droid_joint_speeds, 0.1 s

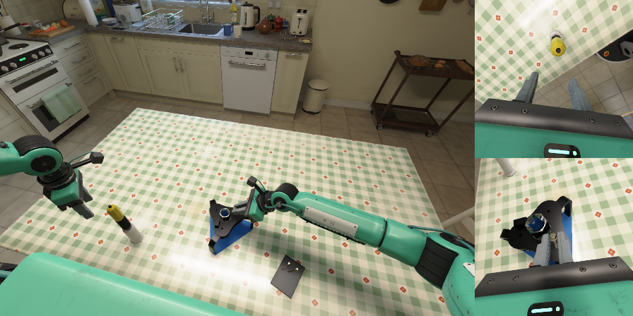R joints 53 21 -87 91 -104 37 -28, 507 117 125, 1 73 -68, 100 -3 -2, 13. L joints 28 108 -55 127 88 -60 -21, 329 517 276, -1 0 -100, -73 -69 1, 52. Torso joints 769. Head 14 46. Camera 132 22 801, 67 17 -72, 24 -97 0

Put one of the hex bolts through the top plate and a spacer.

[-0.02, 0.00, -0.01, 0.00, -0.01, -0.02, -0.01, 1.00, 0.00, 0.00, 0.00, 0.00, 0.00, 0.00, 0.00, 0.52, 0.000, 0.00, 0.00]
